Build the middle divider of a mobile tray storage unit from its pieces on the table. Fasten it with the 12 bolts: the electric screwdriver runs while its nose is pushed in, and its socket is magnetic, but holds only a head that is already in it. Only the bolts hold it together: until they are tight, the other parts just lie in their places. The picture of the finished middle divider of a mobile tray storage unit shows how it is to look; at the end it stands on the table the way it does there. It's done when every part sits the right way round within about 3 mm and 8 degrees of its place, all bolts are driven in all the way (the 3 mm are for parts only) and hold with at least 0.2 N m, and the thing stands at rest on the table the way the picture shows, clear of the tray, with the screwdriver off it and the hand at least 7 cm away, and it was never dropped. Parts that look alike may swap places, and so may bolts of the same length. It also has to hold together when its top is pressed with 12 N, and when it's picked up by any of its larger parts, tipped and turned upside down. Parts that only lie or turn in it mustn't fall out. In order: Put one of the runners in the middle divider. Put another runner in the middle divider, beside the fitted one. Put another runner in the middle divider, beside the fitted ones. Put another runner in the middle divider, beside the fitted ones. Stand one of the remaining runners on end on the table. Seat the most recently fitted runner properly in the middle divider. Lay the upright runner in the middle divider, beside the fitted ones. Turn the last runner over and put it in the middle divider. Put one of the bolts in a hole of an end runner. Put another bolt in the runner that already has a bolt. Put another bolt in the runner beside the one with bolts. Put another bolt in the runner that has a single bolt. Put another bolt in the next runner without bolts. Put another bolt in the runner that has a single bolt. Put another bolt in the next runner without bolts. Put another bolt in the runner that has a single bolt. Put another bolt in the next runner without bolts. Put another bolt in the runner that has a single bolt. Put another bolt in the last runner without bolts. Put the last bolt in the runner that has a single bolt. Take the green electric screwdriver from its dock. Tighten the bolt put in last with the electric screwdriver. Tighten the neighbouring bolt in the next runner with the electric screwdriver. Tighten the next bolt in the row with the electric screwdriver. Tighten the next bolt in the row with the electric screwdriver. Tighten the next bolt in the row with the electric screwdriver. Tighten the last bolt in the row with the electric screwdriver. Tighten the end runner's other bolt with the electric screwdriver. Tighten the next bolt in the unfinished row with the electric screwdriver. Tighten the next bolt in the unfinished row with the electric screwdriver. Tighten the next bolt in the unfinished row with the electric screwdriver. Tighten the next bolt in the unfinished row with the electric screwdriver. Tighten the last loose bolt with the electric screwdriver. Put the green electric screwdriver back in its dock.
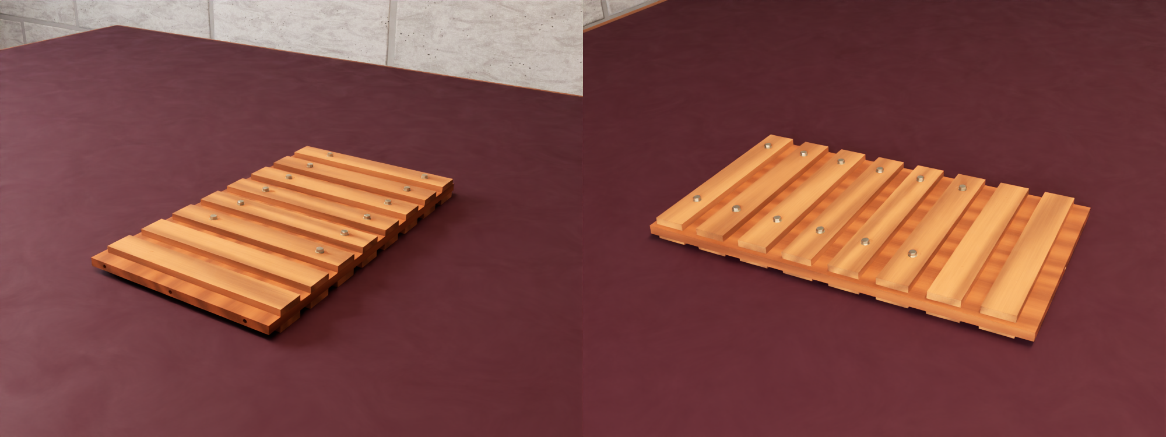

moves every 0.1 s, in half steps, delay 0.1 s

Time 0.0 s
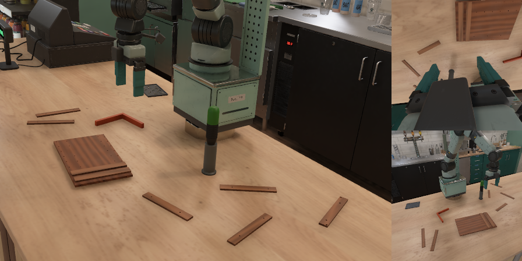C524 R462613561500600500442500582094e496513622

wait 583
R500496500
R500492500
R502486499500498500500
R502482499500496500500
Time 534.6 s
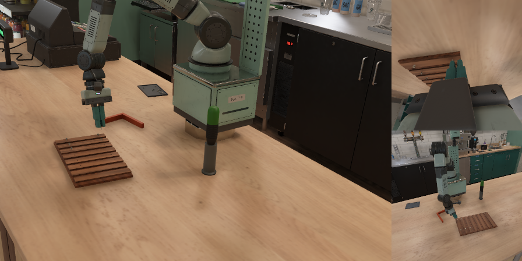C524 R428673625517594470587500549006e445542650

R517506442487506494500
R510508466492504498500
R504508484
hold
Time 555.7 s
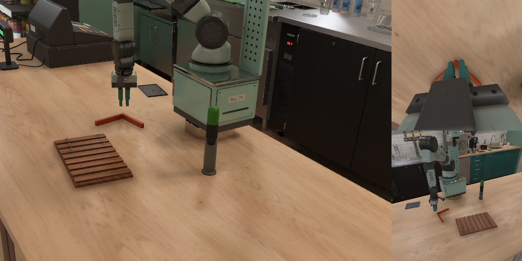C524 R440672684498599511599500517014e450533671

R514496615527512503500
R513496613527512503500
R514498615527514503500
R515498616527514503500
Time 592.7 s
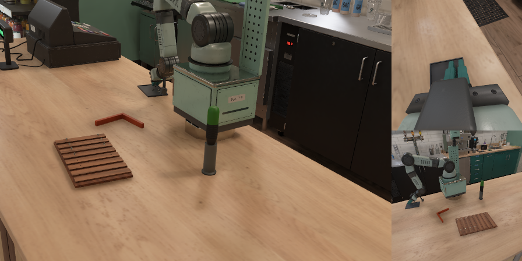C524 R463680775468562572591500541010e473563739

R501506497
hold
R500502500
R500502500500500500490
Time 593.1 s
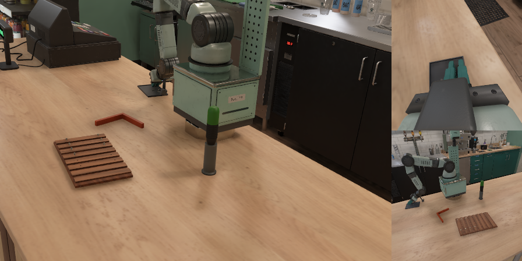C524 R463681774468562572591500541010e473564739

hold
hold
hold
hold
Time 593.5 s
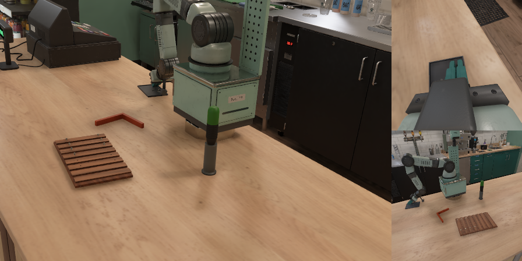C524 R463681774468561572591500541006e473564739

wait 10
R500496500
R500490500
R498482497500498500500
R493476492497496499500
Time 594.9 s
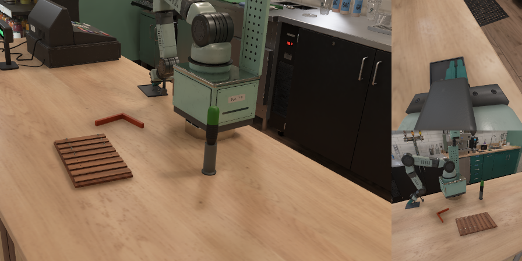C524 R463680774468562572591500541006e473563739

R485474479496488498500
R474476464494482497500
R463482448490474494500
R454488437489468493500e498464480
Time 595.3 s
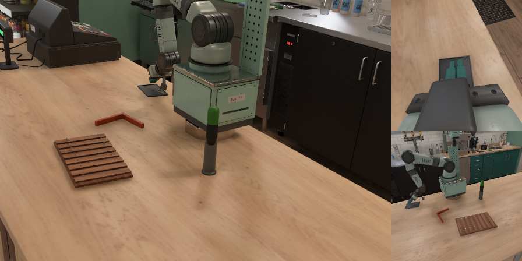C524 R459675769462565566587500549006e473557736

R451492431488464491500
R453494430488462491500
R452496429487462489500
R452494426488464488500
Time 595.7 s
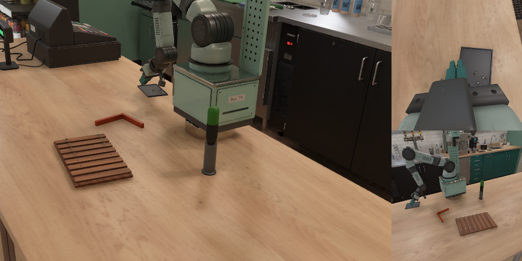C524 R449673755452572550572500569006e472551732

R455494427490464487500
R458498427490462487500
R459500426490462487500
R462498427492464486500
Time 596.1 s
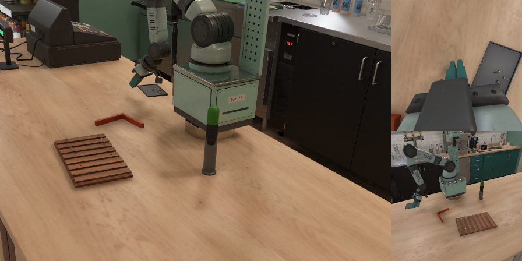C524 R440673740448580531551500586006e468545725

R463498424494464485500
R464500426494464485500
R469502428494464485500
R472502428495464484500
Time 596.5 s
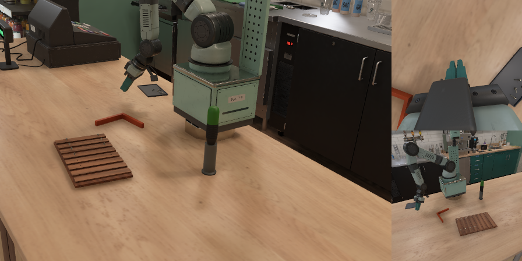C524 R433673724451586514528500596006e464541718

R474502427498464485500
R473502426498464485500
R477500425500464484500
R480500426500464484500
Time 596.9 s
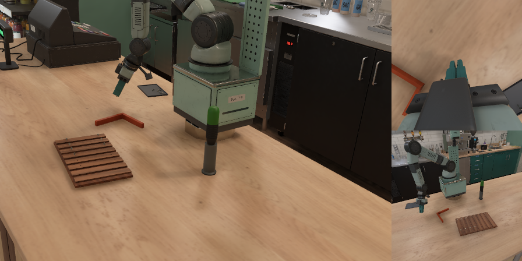C524 R427673709459591501502500600006e460538710

R483502427500464484500
R486502427503462485500
R488502428503462485500
R490502427504464484500
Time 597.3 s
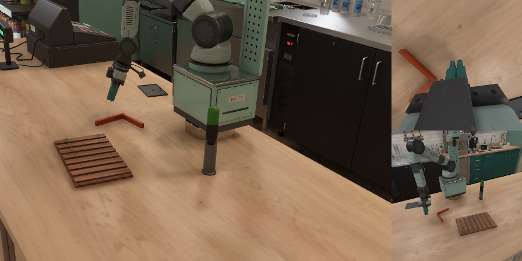C524 R424673694470595493476500597006e455537701

R495502431505464485500
R495502429506464487500
R499502431506464487500
R500500428508464486500
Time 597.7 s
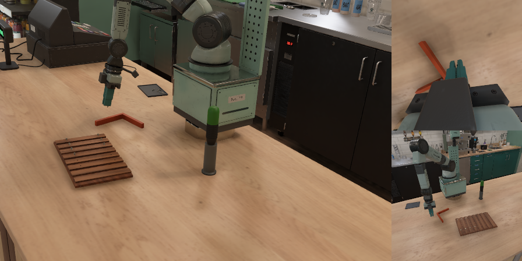C524 R423674680482598491452500588006e451536690

R502498427508464486500
R503500429509464488500
R505502430512462488500
R508502430512462488500
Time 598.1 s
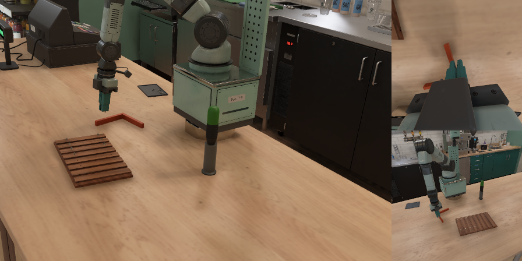C524 R423674665494600494431500572006e448536678

R510500434513464490500
R511498431513464490500
R513500430514464492500
R512500428514464492500
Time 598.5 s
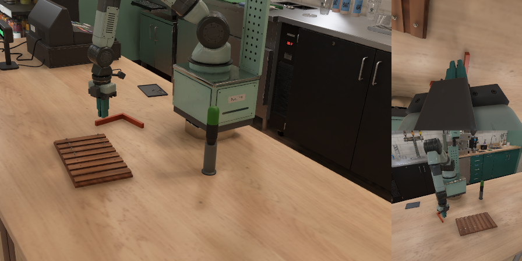C524 R425674651502600503415500552006e446537662

R515500431515464494500
R517500430513464495500
R519502429514464496500
R517502430514464496500
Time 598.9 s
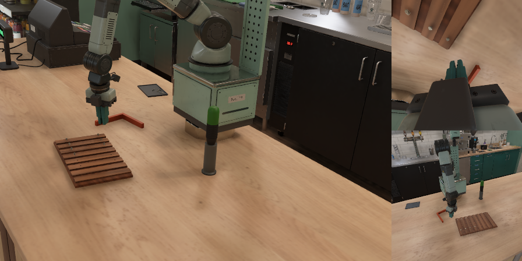C524 R429674636504599513404500528006e448538646

R518500427515464498500
R518500432515464498500
R518500432516464500500
R521500428516464500500
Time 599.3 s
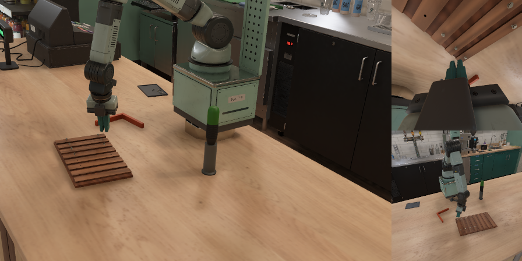C524 R432674622501597525400500503006e452541630

R521496428517464502500
R522494430515464503500
R523496431514464504500
R524498433514466504500
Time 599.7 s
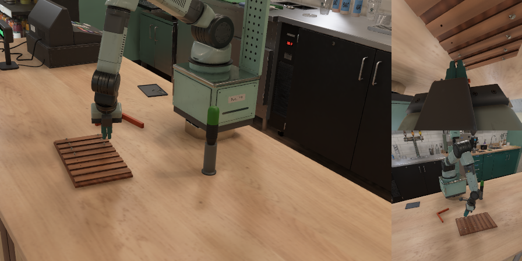C524 R437673607492593535403500477006e459543616

R520502440512470505500
R516508449509476504500
R509510464506482503500
R505510481504490502500
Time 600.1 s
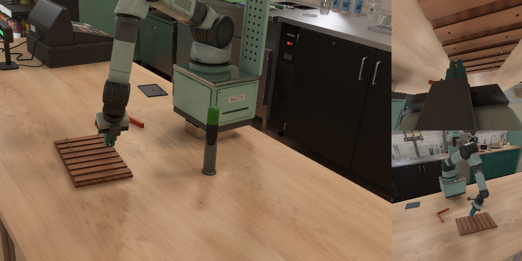C524 R440674596482590539409500458006e466547605

hold
R501502497
hold
hold
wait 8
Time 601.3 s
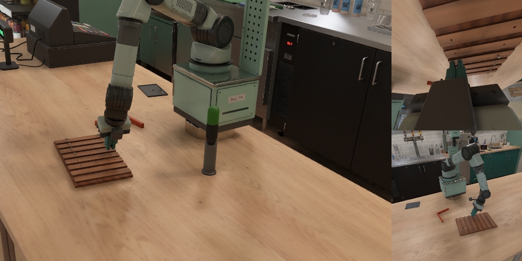C524 R441675594480590540411500455006e468549603

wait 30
R498502501
R498504504
R497506506
R496510509
R494512510
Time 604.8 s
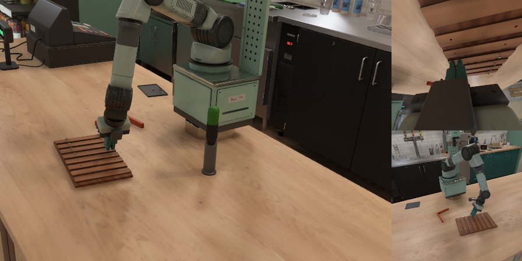C524 R441676595480590540411500455006e467549603

R494512510
R497512506
R499510503
R500506500
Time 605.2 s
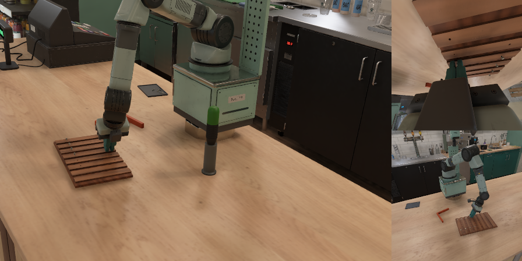C524 R440678597480589540410500455006e466551603

hold
R501502497
hold
R500502500
hold
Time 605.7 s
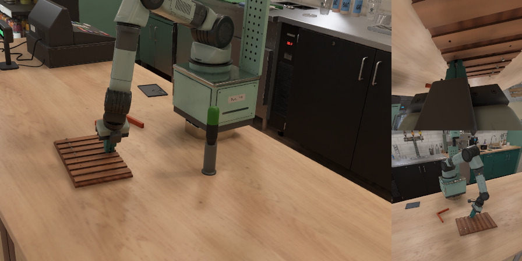C524 R440679596480589540411500455006e466552602

hold
hold
hold
hold
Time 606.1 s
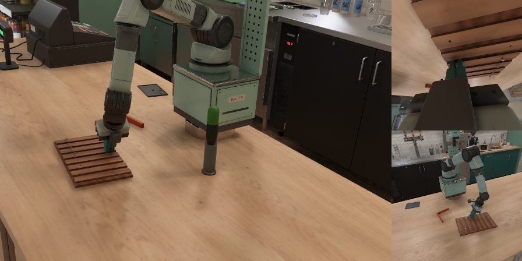C524 R440679596480590540411500455006e466552602

hold
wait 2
R500502500
hold
hold
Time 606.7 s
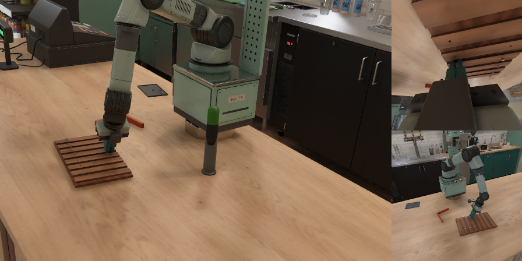C524 R440679596480590540411500455006e466552602

hold
hold
hold
hold
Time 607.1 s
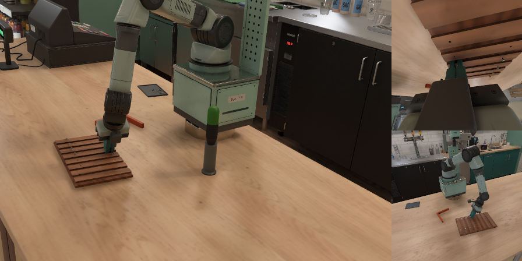C524 R440679596480590540411500455006e466552602

hold
hold
hold
hold
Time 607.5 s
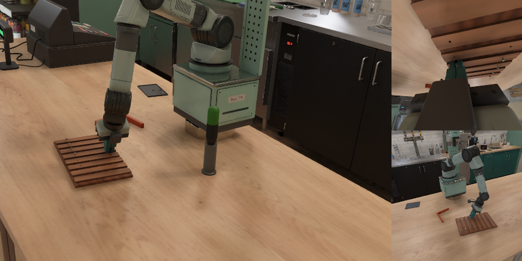C524 R440679596480590540411500455006e466552602

R500502500500500500514
R500502500500500500505
hold
hold
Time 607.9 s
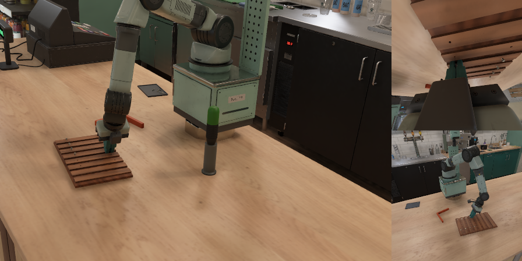C524 R440680596480590540411500455011e466552602

hold
hold
hold
hold
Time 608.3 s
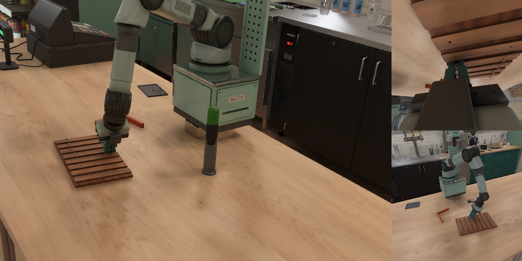C524 R440680596480590540411500455011e466552602

hold
hold
hold
hold
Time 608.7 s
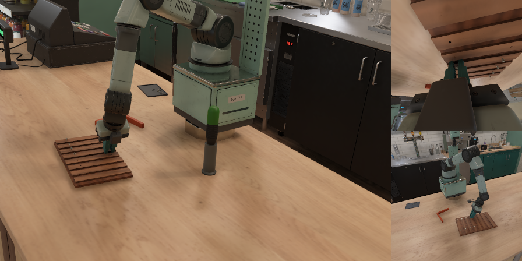C524 R440680596480590540411500455011e466552602

hold
hold
hold
hold
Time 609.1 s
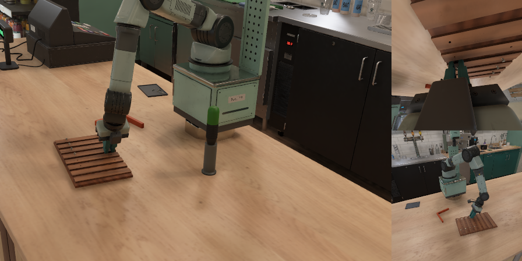C524 R440680596480590540411500455011e466552602

hold
hold
hold
hold
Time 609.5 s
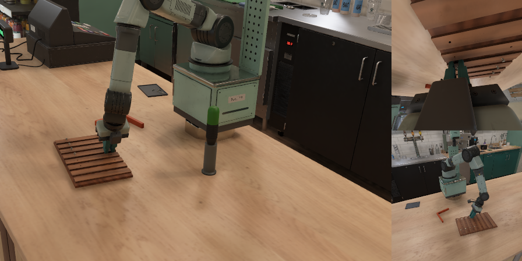C524 R440680596480590540411500455011e466552602

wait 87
R500494500
R499486503
R501472509500502500500
R499460519499508498500
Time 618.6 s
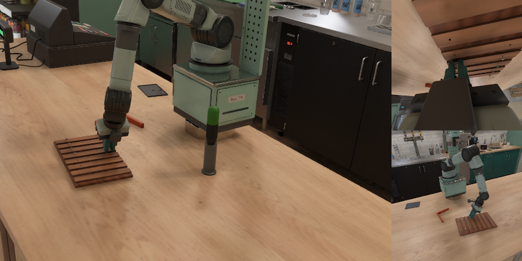C524 R440678597480590540410500455011e466551603

R498448536499514498500
R495438551499520498500
R495434568499526498500
R494432582497532499500
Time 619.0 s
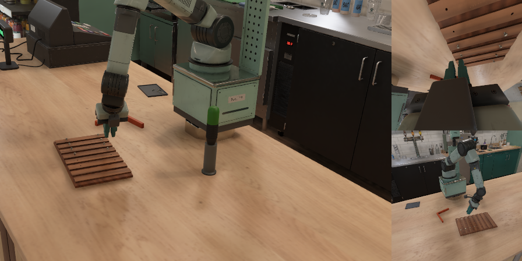C524 R439667605485590541406500465011e466542610

R495434591496532500500
R493436592495528499500
R494440589494524497500
R493442592492522498500
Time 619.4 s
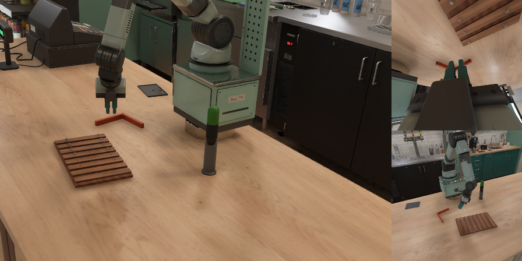C524 R438653623494592540401500486011e466528625

R492450597490520499500
R492460602490518499500
R494474605488518500500
R499484605486516499500
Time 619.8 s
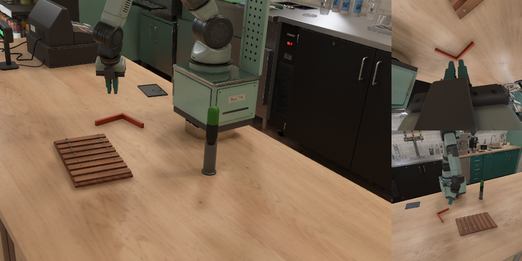C524 R436644643500594533400500500011e469518642

R501492608484516500500
R503498612482516501500
R506500610480516502500
R508500609479514503500
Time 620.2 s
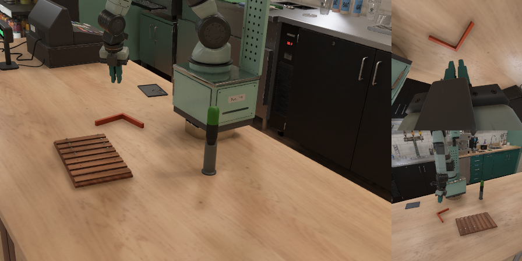C524 R437642666503598521401500511011e472513659

R511500607479514503500
R518500607477514504503
R520500606475514505500
R522498605476514507500
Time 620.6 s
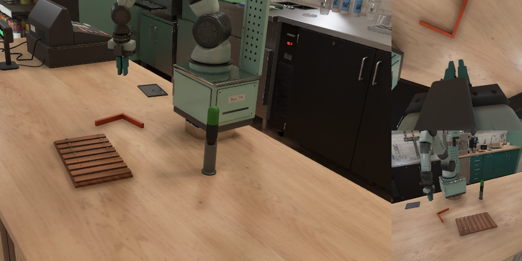C524 R439642688501600505402500521014e476511680

R524500609475514508496
R525502606472512507500
R527506602470512508500
R531512600471512510507
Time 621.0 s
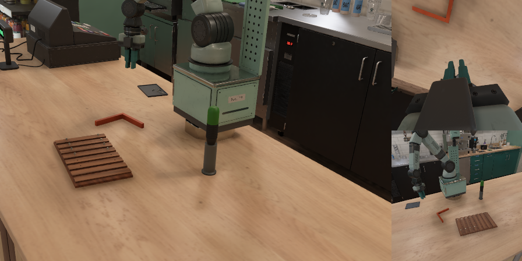C524 R444642709496599486405500530010e487514704

R531522593472510512500
R532532590472510512500
R533544589472510512500
R533552589470510513500
